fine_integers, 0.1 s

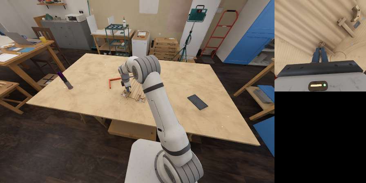R 565 357 40, -1 -8 -100, -86 -52 5, 6. Base. Head 10 48. Camera 1 164 675, 66 12 -74, 18 -98 0
56505,35716,4030,26729,-15072,435,596,0,0,0,1824,8363

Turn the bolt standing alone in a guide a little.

56587,35888,3805,26706,-15061,434,0,12,1,0,1821,8363
